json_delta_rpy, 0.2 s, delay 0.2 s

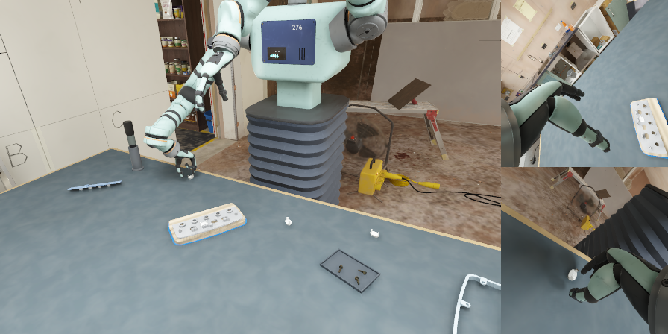R 298 -306 31, 0 0 -100, -94 35 -1, 20, tips 12 17 105, 13 62 105, 6 37 62. L 468 -12 370, 0 1 -100, -100 0 0, 81, tips 13 10 103, 18 -89 104, 3 -89 105. Base. Camera 1032 449 549, -75 -49 -44, -52 85 -4

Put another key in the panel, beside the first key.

{"right": {"position": {"x": -3.0, "y": 0.8, "z": 1.0}, "grip": 0.24}}
